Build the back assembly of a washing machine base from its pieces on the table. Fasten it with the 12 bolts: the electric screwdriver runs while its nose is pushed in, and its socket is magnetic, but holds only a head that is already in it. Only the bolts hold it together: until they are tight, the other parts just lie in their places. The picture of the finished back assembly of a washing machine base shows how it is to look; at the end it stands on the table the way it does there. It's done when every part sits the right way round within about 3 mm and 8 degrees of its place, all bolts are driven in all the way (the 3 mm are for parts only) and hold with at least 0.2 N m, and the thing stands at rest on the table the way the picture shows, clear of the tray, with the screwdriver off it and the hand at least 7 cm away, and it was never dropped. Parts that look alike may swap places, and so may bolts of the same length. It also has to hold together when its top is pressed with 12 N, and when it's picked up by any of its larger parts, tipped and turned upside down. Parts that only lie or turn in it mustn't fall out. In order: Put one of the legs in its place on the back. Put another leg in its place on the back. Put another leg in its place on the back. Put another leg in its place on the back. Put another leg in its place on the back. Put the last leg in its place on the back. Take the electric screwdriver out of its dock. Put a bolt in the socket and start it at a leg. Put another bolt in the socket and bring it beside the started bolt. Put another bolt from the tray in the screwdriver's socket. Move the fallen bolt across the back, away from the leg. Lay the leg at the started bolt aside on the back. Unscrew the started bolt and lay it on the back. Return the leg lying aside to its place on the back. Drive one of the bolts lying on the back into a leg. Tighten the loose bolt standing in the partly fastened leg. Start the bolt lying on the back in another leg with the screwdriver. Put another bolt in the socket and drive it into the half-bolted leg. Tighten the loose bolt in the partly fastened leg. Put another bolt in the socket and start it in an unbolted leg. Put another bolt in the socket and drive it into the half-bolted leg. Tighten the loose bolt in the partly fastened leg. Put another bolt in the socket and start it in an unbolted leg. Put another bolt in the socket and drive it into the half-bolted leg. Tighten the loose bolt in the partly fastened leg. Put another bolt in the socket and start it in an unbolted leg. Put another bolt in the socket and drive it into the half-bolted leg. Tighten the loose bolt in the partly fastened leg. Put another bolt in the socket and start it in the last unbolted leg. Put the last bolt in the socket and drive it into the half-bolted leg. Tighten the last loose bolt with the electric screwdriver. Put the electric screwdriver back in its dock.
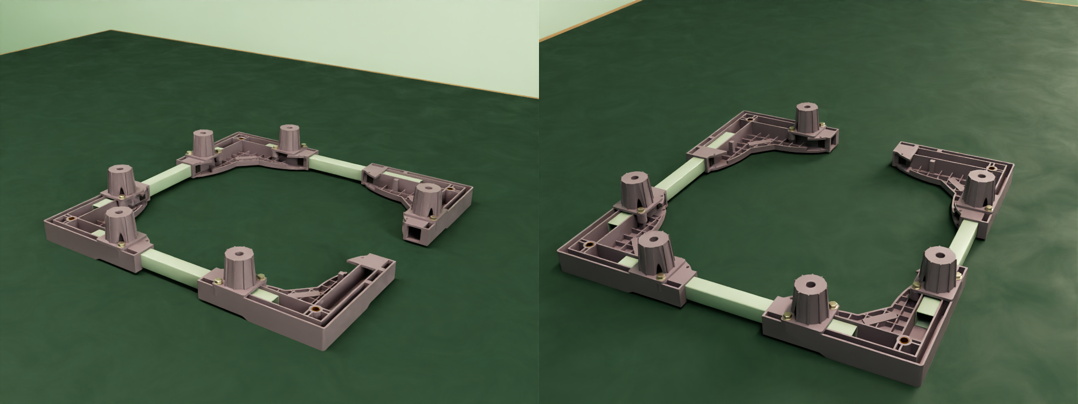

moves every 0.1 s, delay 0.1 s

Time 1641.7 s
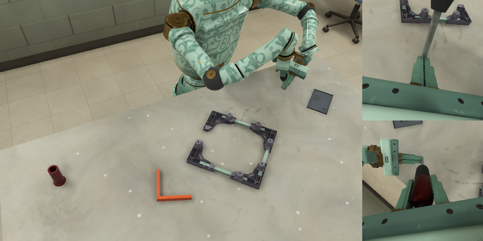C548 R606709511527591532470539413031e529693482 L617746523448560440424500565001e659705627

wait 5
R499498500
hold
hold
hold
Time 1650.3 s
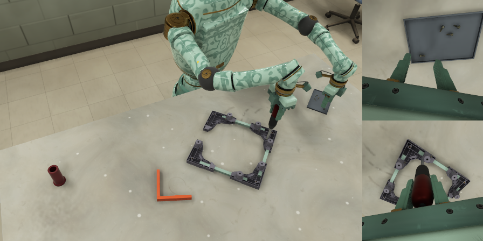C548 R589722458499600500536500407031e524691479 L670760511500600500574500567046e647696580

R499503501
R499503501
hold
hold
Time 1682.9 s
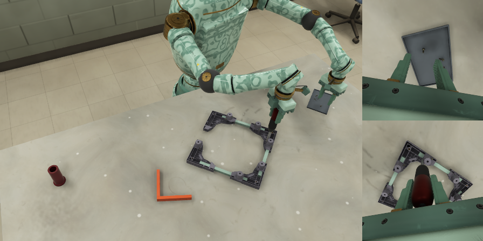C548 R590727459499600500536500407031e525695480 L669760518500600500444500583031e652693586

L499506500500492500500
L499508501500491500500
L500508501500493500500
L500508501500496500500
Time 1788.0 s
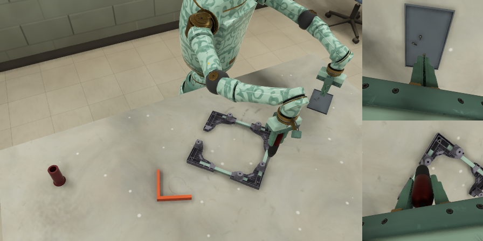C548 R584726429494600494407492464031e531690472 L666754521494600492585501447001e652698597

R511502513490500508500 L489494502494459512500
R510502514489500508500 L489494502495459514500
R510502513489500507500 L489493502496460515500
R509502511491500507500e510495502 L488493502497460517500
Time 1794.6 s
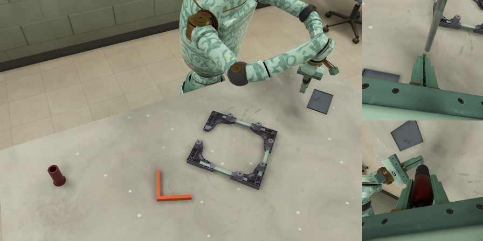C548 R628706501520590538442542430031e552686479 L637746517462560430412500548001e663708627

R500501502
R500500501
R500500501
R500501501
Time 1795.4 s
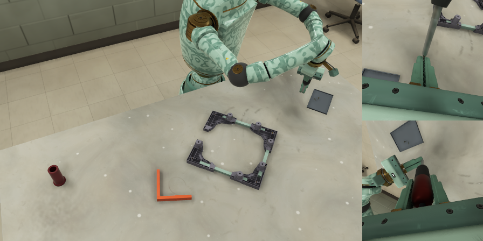C548 R629707502520590538442542430031e552687480 L637746517462560430412500548001e663708627

R498499500501503501500
R499500499502506502500
R500499499503513505500
R501498500504520508500
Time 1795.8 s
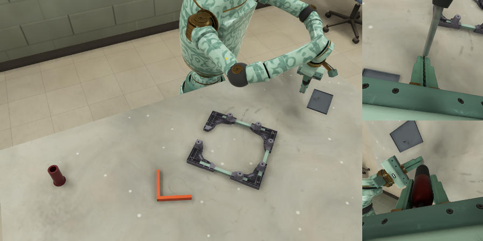C548 R629708502520590538439542433031e552687479 L637746517462561430412500548001e663708627

R501498501505524510500
R500498502506526510500
R499498502506527510500
R498499501506526511500
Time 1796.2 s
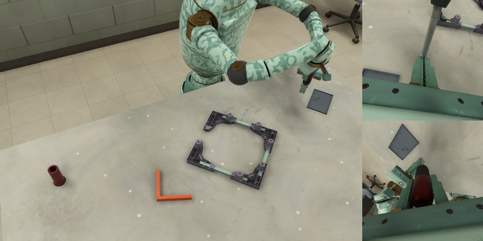C548 R629707502521590537414535462031e551684479 L637746517462560430412500548001e663708627

R499499500506526511500
R500499499506527511500
R500499500506527511500
R499499501506526510500
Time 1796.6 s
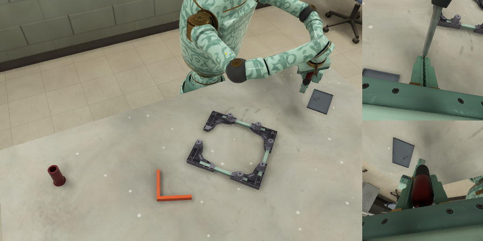C548 R629708502521591537402521503031e549680478 L637746517462561430412500548001e663708627

R499499501506526510500
R499499500506527511500
R499499500507527511500
R500499501506526511500
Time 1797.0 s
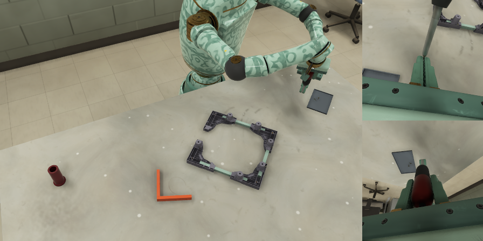C548 R629708502521591537410503544031e548677477 L637746517462561430412500548001e663708627

R500499501506525510500
R500499501505524510500
R499498500505519508500
R499498500503513505500
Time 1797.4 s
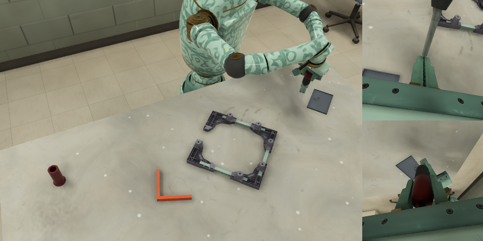C548 R629708502521591537434485574031e547674477 L637746517462560430412500548001e663708627

R499499501502507503500
R499498501501503501500
hold
hold
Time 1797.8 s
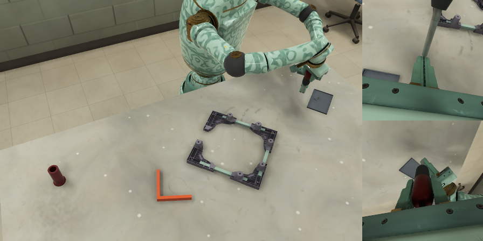C548 R629708502521591537446480581031e547673477 L637746517462560430412500548001e663708627

hold
hold
hold
hold
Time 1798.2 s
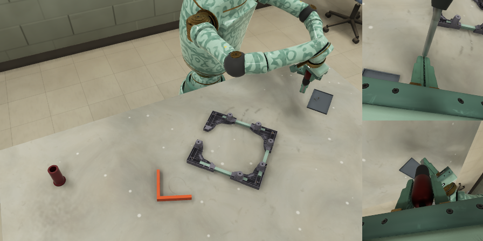C548 R629708502521591537446480581031e547672477 L637746517462560430412500548001e663708627

R499498500
R499497500
hold
hold
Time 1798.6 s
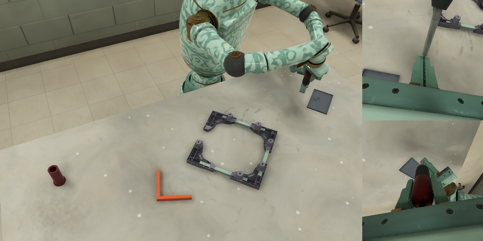C548 R629708502521591537446480581031e547673477 L637746517462560430412500548001e663708627

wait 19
L500500501501499500540
L500500501501499500540
L499500500500500500539
hold
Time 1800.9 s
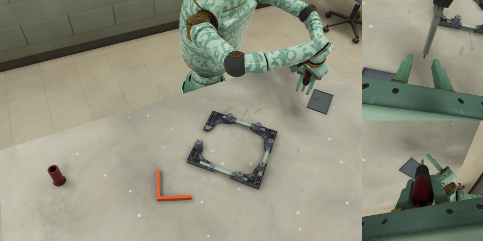C548 R629708501521590537445480581031e547672477 L637746517462561430412500547046e663708627

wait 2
R499498500 L500498502
R498495499 L502496504
R497491497 L504493507500501499500
R494489492499498500500 L506490511500502498500
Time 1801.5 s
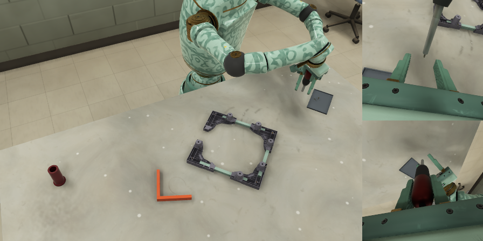C548 R629707501521591537445479581031e546672477 L638745517462561430412500547046e663708628

R490489485497495499500 L508489514499504495500
R485491477495491498500 L510492514498509488500
R480494472494488497500 L511497511497516481500
R477497468493485497500 L512503507496523474500
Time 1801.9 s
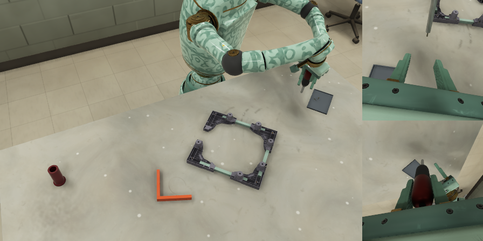C548 R625703495519592535439484578031e544670476 L641742523463563432416509554046e665705632

R475501466492483497500 L511508504496527470500
R475502465492483497500 L511510503497530469500
R475501465492483498500 L512510504497532470500
R476501466492482498500 L512510504498534471500
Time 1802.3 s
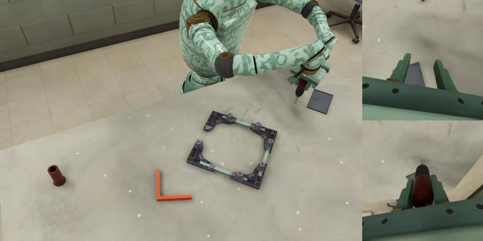C548 R615703480516595528422495562031e537671474 L647745525468575442454542579046e665703629

R476502467493482498500 L513509504499534472500
R475503467493483499500 L512509503499535474500
R474503467493483499500 L512509503500537475500
R474503467493482499500 L512509503501538476500
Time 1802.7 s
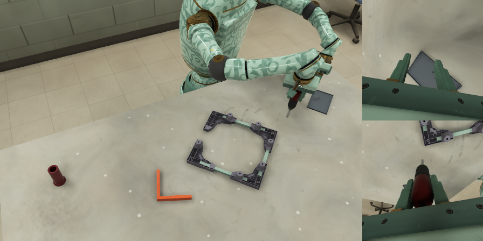C548 R604705465512597521408503539031e532673472 L653749526474586455519550584046e664702623

R474503467493482500500 L511509502502539478500
R474502467493482500500 L512509503503540480500
R475502467493482500500 L513508504503540482500
R475502465494482501500 L513508504504540483500
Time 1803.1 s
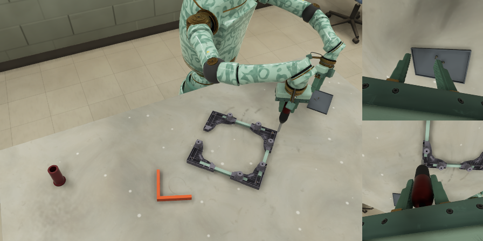C548 R593707450508599514401506512031e527675471 L659753526482594471577532555046e662701615

R475503465494482501500 L512508504505541485500
R475504466494482501500 L512508503506542487500
R476505468494483502500 L512508503507541488500
R479507472495485502500 L511507504507538490500
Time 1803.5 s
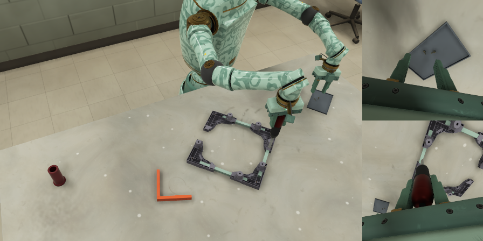C548 R582709434503600506402504483031e525678471 L664757528490599487600510499046e658700607

R483509478496488501500 L509505504507532492500
R489511487497492501500 L506503502505523495500
R494511494 L503502501503514497500
R498508499499499500500 L501501501
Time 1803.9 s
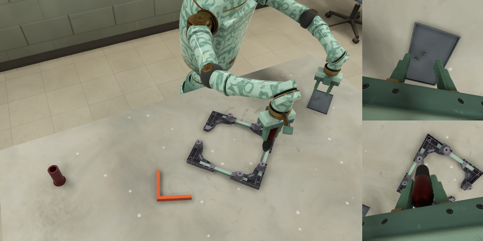C548 R574713424500600501406501465031e525681471 L668759529498600499588501453046e655700601

R499505501 L501500502500501499500
hold
R500499501 L500499501500500500500
hold
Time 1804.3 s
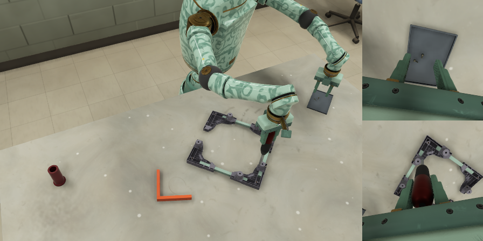C548 R574716423500600500407500464031e524683471 L668760529499600500586501448046e654700601

L499499500
hold
hold
hold
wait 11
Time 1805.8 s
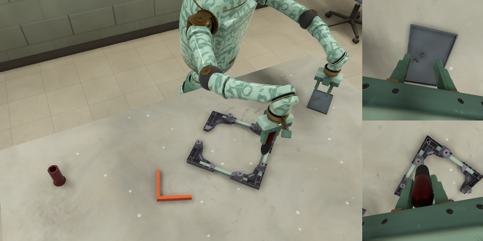C548 R574716423500600500407500464031e524683471 L668760529499600500586501448046e654700600

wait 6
R499499501
R499500502
R498500504
R498501504
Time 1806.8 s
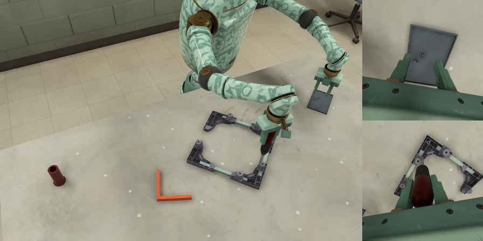C548 R574717424500600500407500464031e524684471 L668760529499600500586501448046e654700600

R498501504
R498502503
R498503502
R499503501
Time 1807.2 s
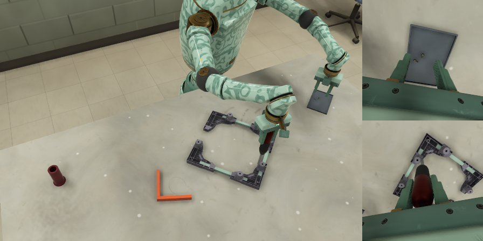C548 R573719425500600500407500464031e521685470 L668760529499600500586501448046e654700600

R500503501
R500503500
R500503500
R500502501
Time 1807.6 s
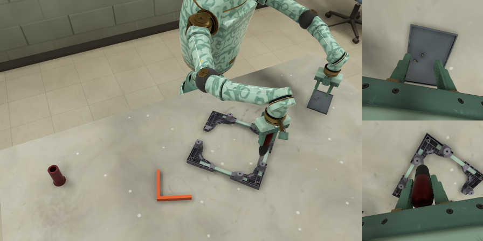C548 R573721425500600500407501464031e521686470 L668760529499600500586501448046e654700600

R500502501
R500503501
R500503501
R499503501
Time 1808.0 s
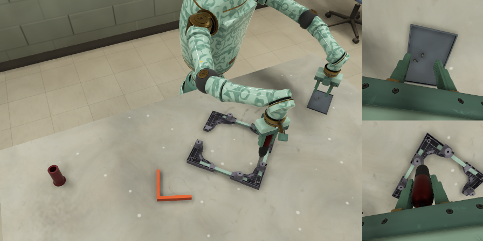C548 R573723425500600500407501464031e521687470 L668760529499600500586501448046e654700600

R499502501
hold
R500499501
hold
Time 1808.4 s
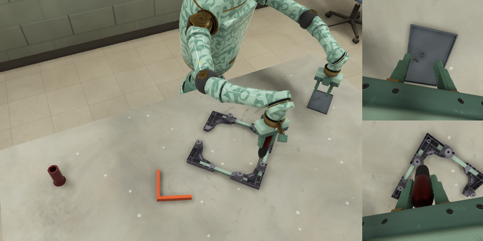C548 R573724425500600500407500464031e521688471 L668760529499600500586501448046e654700600

hold
hold
hold
hold
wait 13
